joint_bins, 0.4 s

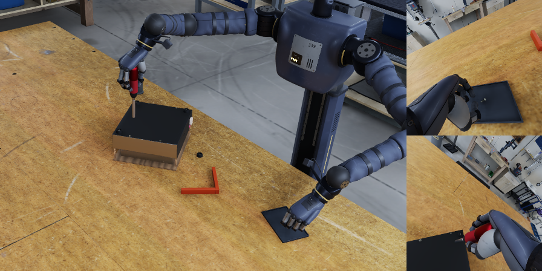R joints 85 40 -64 70 58 -84 35, 695 -311 303, -7 -1 -100, 98 -18 -7, 22, tips 15 29 124, 23 65 124, 6 66 124, -10 43 56, -22 42 51. L joints 51 60 -72 85 75 -32 21, 586 321 20, -3 -27 -96, -99 11 0, 2, tips 17 -35 106, 18 -60 108, 6 -43 74, -10 -40 66, -21 -39 60. Torso joints 675. Base. Camera 1729 898 1152, -64 -54 -55, -68 73 6

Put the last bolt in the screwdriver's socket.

128 128 128 128 128 128 128 18 128 128 128 128 128 128 128 128 128 128 128 128 128 128 128 122 123 126 130 110 133 145 5 128 128 128 128 128 128 128 128 128 128 128 128 128 128 128 128 128 128 128
